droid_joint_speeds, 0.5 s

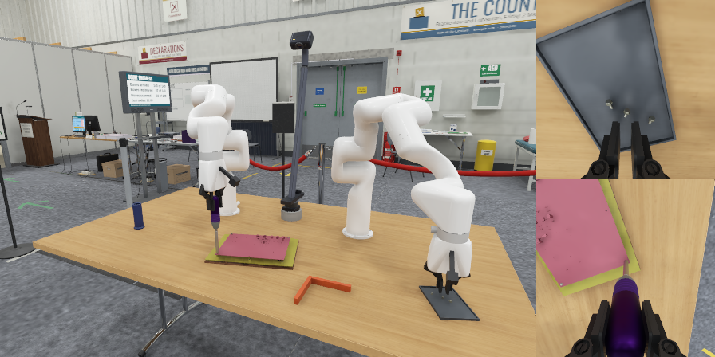R joints 22 10 8 106 0 64 -56, 514 -72 219, -1 2 -100, 100 -8 -1, 31. L joints -18 23 -22 122 8 42 -42, 419 643 43, -10 -1 -99, 6 -100 1, 11. Camera 1371 569 547, -87 -44 -23, -45 89 -1

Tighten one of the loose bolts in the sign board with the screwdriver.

[0.00, 0.00, 0.00, 0.01, 0.00, -0.01, 0.00, 1.00, 0.00, 0.00, 0.00, 0.00, 0.00, 0.00, 0.00, 0.88]
